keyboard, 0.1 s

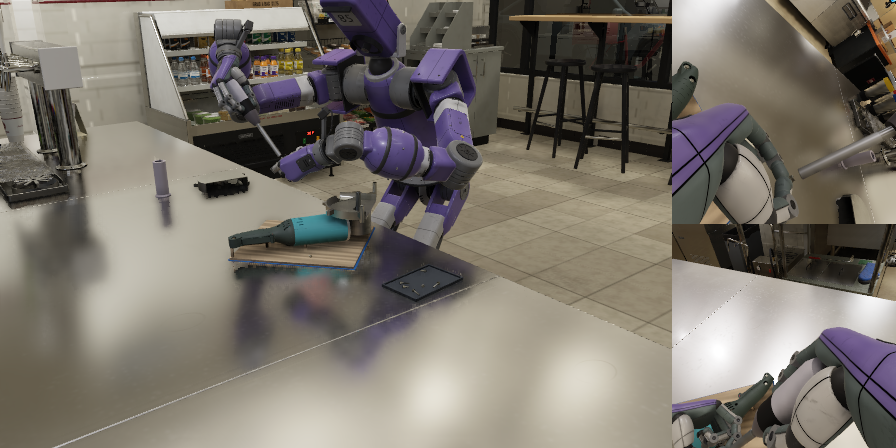R -233 250 1550, 55 80 -25, -64 21 -74, 29, tips 15 23 124, 24 67 125, 6 68 125, -10 43 55. L -142 389 1522, -38 23 89, 78 -43 45, 0, tips 18 -40 106, 19 -51 108, 7 -45 63, -10 -43 56. Base. Camera 572, -1 34 94, 100 2 0

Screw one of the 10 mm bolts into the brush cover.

R> x15
